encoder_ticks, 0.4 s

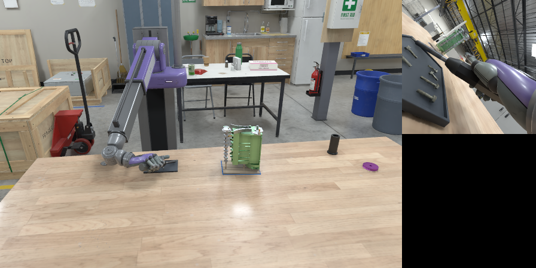R joints 10 66 314 89 -78 -128, 836 82 31, 40 63 -66, 6 70 71, 0, tips 65 96 79, 21 42 87, 5 33 81, -11 30 75, -28 36 71. Torso joints 679. Base. Camera 1829 171 659, -91 7 -42, 8 100 -1
2163,2794,314,3061,1163,592,0,65,96,79,21,42,87,5,33,81,-11,30,75,-28,36,71,679,0,0,2048

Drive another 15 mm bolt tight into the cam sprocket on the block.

2167,2813,312,3053,1161,611,0,64,95,80,21,41,83,6,33,75,-11,30,71,-28,36,68,679,0,0,2048
